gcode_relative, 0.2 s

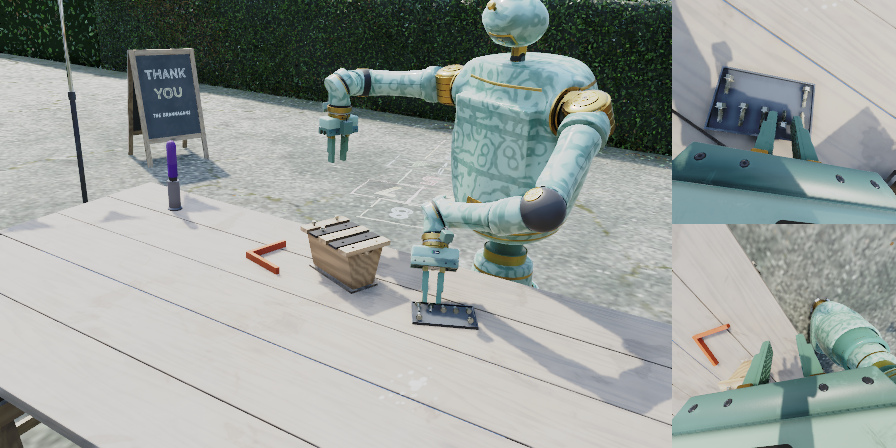R 418 -309 236, 0 0 -100, -99 -17 0, 34. L 435 198 28, 36 49 -79, 80 -60 0, 21. Base. Camera 1235 1123 692, -46 -80 -38, -87 48 4

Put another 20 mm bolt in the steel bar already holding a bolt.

T2 G91 G1 X0.4 Y-0.2 Z-4.5
